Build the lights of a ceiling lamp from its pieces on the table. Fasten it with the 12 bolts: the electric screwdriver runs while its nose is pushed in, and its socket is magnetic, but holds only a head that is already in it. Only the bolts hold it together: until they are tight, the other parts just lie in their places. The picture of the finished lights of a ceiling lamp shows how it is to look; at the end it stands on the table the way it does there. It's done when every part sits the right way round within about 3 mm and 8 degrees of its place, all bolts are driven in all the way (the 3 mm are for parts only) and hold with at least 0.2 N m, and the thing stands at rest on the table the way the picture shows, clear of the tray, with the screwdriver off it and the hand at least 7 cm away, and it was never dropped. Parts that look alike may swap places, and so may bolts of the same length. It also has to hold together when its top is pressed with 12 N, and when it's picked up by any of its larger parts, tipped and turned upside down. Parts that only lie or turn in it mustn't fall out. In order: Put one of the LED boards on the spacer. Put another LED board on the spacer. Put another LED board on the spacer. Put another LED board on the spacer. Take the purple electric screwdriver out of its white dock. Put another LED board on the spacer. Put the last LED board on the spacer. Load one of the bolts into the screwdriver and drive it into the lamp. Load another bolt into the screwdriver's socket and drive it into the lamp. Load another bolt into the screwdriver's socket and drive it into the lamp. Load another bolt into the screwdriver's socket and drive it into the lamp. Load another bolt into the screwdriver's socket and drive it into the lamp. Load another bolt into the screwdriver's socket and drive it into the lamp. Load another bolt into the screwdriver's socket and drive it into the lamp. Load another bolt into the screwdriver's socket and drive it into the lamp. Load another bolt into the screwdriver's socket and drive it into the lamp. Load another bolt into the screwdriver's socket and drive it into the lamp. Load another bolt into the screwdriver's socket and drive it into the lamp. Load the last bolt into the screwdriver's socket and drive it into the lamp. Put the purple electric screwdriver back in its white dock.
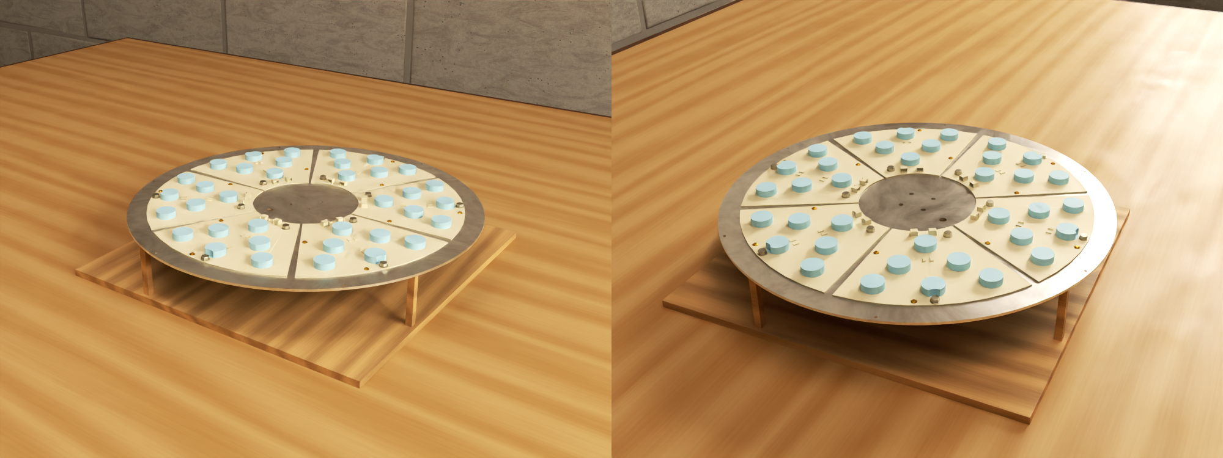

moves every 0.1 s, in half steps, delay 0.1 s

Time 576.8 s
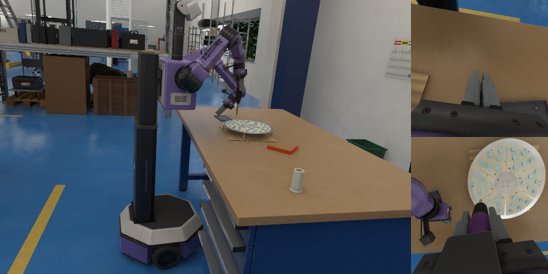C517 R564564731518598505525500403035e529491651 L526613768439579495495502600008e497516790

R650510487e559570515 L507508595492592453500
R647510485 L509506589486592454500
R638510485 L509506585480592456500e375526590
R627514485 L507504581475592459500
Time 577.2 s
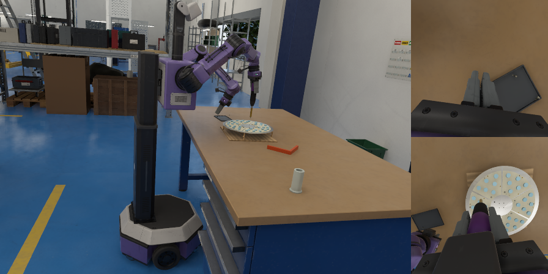C517 R584565729518598505525501403035e536499652 L527615781460591514536501593008e487515798

R596524490 L508504579470592462500
R560532495 L506504575467592465500
R528532497 L505514569465586471500
R511524499 L502526562468578476500
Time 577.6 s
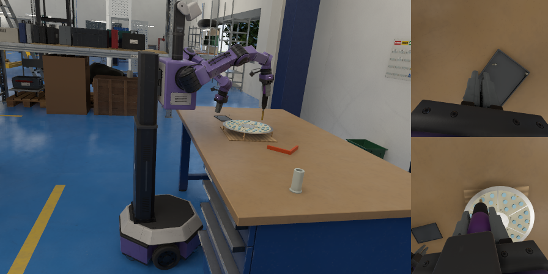C517 R601569728518598505525501403035e541510657 L529616794487598512575502566008e466522811

R502514499500500500500 L500536545477556485500
L498538528487534491500
R497504499 L499530512
hold
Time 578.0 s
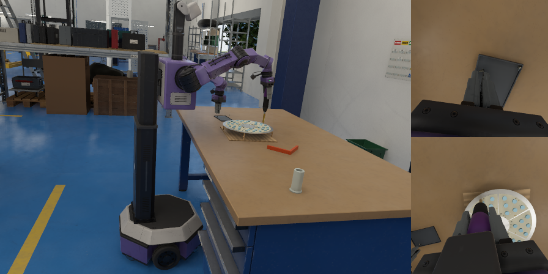C517 R602572728518598505525501403035e542511657 L529620802499600500593501537008e454531815

R497500499
hold
hold
hold
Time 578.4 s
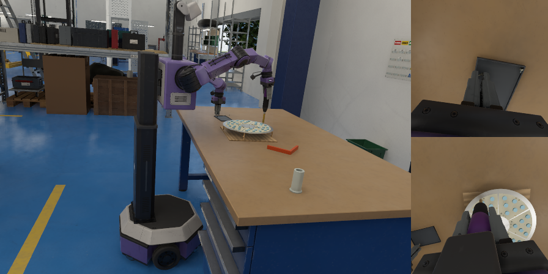C517 R602572727518598505525501403035e542511657 L529622802500600500594500535008e454532815

hold
hold
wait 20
L500502500500502500492
R496498502 L499508503
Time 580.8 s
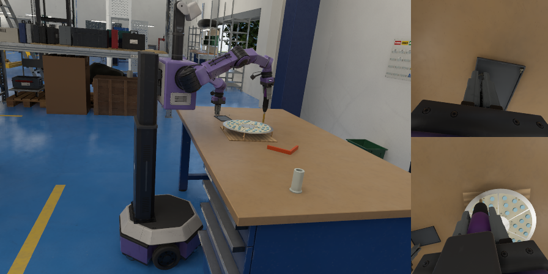C517 R602572728518598505525501403035e542511657 L529623802500600500594500535008e454532815

R492498502 L499514503
R490498503 L499518503500500500500
L499518503
L501514502
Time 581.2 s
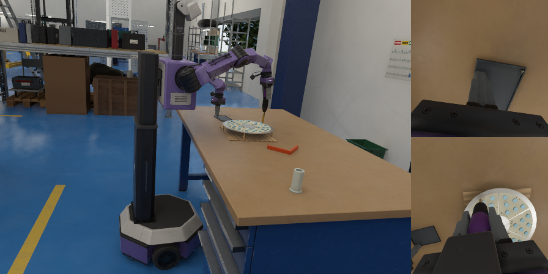C517 R601573728518598505525500403035e541511657 L529625803500600500594500534000e455532815

R498496501 L502510504
R500498500 L509506504
R503500501501500502500 L517506507
L528506511
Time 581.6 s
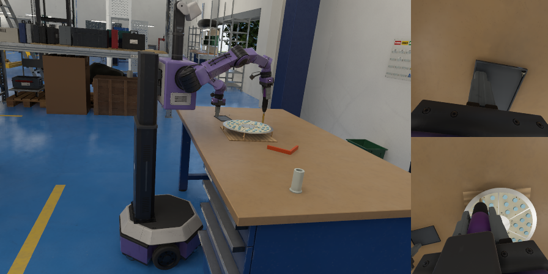C517 R601572728518598505525500403035e541511657 L530626803500600500594500534000e457532815

R503502501 L530506512
R500500500 L530504512
L525500510e522502495
L517494507
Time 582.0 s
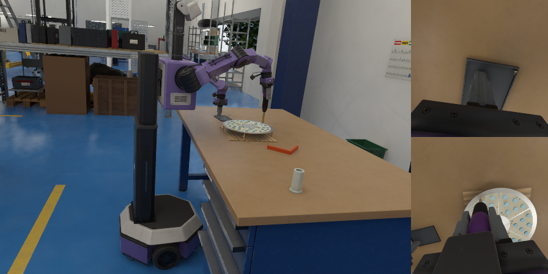C517 R601573728518598505525501403035e542511657 L534626805500600500594500534000e461531814

L511490504
hold
L502490499
R499496498502500499500
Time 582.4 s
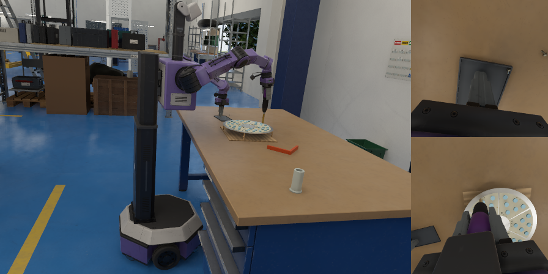C517 R601573728517598505525500403035e541512658 L536625805500600500594500534000e462531814

hold
hold
hold
hold
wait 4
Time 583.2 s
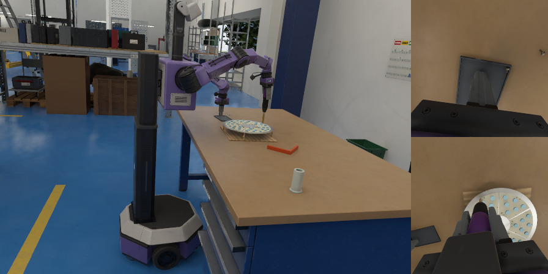C517 R601573728518598505525501403035e542512657 L536624805500600500594500534000e462531814

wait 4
L500492500
R502496499 L497482499500500500514
R502500499 L496470497497514499508
R502506499 L495464494493536499500
R500510500 L496468491487560497500
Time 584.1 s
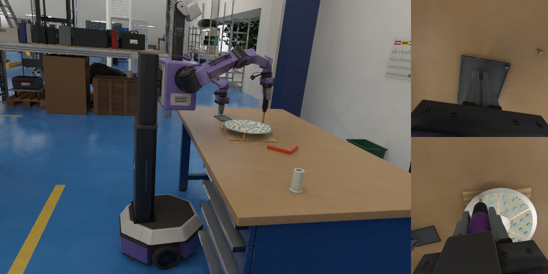C517 R602573728517598505525501403035e542512657 L536622805500600499595500532006e461530814

R500514500 L494476487484580499500
L491486487482590500500
R500512500 L489496487483596502500
L491506487484594504500
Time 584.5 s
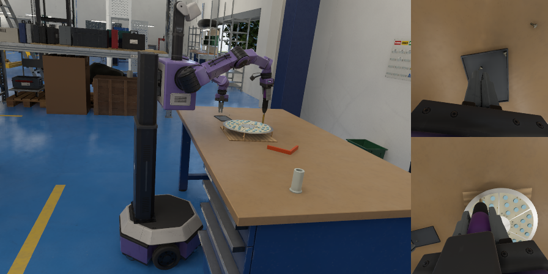C517 R601574728518598506525501403035e542512657 L535618803499600492600501493006e458531814

R503510501 L491518487485590505500
L492528488487570504500e524516499
L494534492491546504500
L496532496495524503500
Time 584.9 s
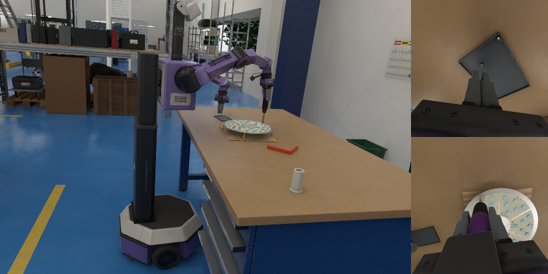C517 R602574728518598506525501403035e542512657 L534620801492599486587500451006e461532814

R500510500
hold
hold
hold
